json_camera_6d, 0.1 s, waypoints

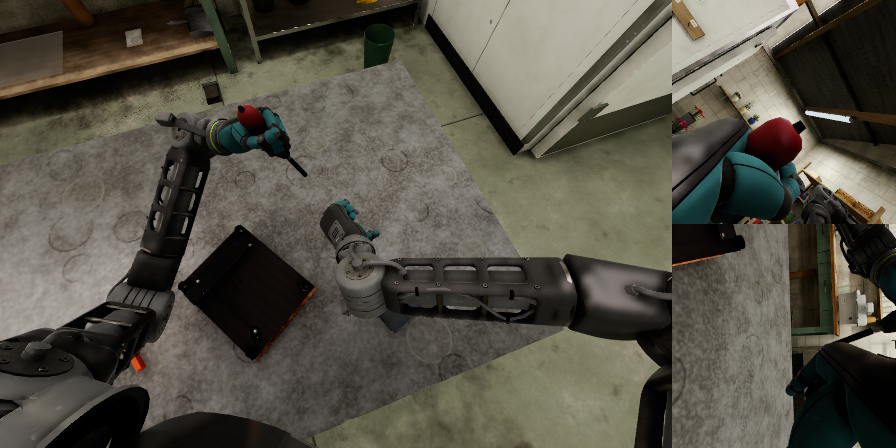R 38 -11 605, 44 -26 86, -78 -58 23, 65, tips 15 -9 124, 15 98 126, 6 43 74, -10 40 66. L -90 -109 438, 56 69 -46, -75 66 8, 0, tips 34 -65 102, 20 -39 67, 5 -38 67, -10 -35 61. Base. Camera 736, 0 -36 -93
{"right": {"position": [0.038, -0.011, 0.605], "rotation": [-0.440, 0.771, 0.460, -0.782, -0.581, 0.226], "gripper": 0.065, "thumb": [0.015, -0.009, 0.124], "index": [0.015, 0.098, 0.126], "middle": [0.006, 0.043, 0.074], "ring": [-0.010, 0.040, 0.066]}, "left": {"position": [-0.090, -0.109, 0.438], "rotation": [-0.355, -0.299, -0.886, -0.750, 0.657, 0.079], "gripper": 0.000, "thumb": [0.034, -0.065, 0.102], "index": [0.020, -0.039, 0.067], "middle": [0.005, -0.038, 0.067], "ring": [-0.010, -0.035, 0.061]}, "base": [0.000, 0.000, 0.000]}

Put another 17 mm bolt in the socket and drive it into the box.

{"right": {"position": [0.038, -0.010, 0.606], "rotation": [-0.442, 0.773, 0.455, -0.780, -0.582, 0.229], "gripper": 0.065, "thumb": [0.015, -0.009, 0.124], "index": [0.015, 0.102, 0.124], "middle": [0.006, 0.044, 0.073], "ring": [-0.010, 0.041, 0.065]}, "left": {"position": [-0.090, -0.108, 0.437], "rotation": [-0.346, -0.297, -0.890, -0.750, 0.657, 0.072], "gripper": 0.000, "thumb": [0.033, -0.069, 0.099], "index": [0.022, -0.046, 0.058], "middle": [0.006, -0.044, 0.058], "ring": [-0.010, -0.042, 0.055]}, "base": [0.014, 0.012, -0.052]}
